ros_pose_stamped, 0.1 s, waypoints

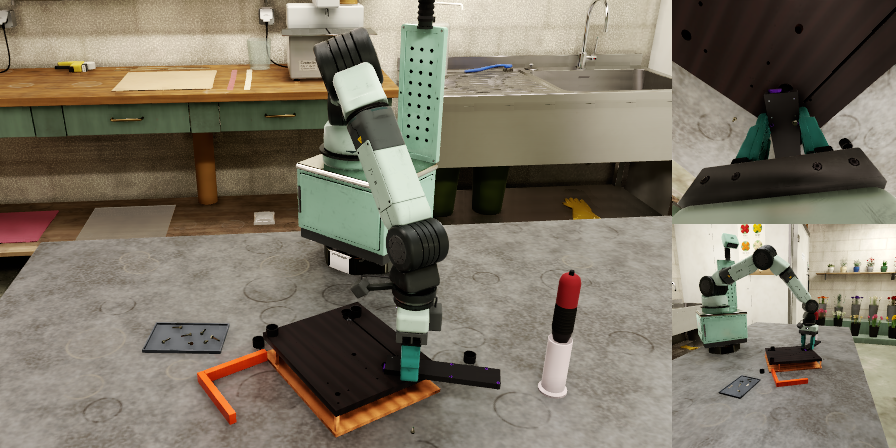R 370 372 63, -2 -1 -100, -85 -53 2, 41. Camera 1141 841 712, -71 -58 -40, -63 78 0
pose: {position: {x: 0.3698, y: 0.3723, z: 0.0629}, orientation: {x: 0.874, y: -0.485, z: -0.003, w: 0.010}}
gripper: {position: 0.0408}

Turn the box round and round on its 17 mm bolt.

pose: {position: {x: 0.3701, y: 0.3739, z: 0.0619}, orientation: {x: 0.912, y: -0.410, z: 0.002, w: 0.003}}
gripper: {position: 0.0311}
